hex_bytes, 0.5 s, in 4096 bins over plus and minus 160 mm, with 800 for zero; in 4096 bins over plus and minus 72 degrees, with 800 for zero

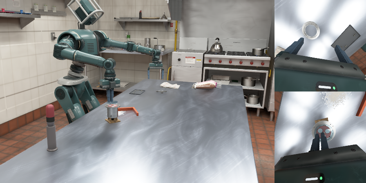R -152 422 1529, 1 100 -1, 86 0 50, 7. L 161 426 2268, 0 99 -13, -100 -1 -10, 106. Base. Camera 553, 0 24 97, 100 -1 0

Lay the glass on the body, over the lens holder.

800800800800800800FF4805640ABF7FB8287F0000800800800
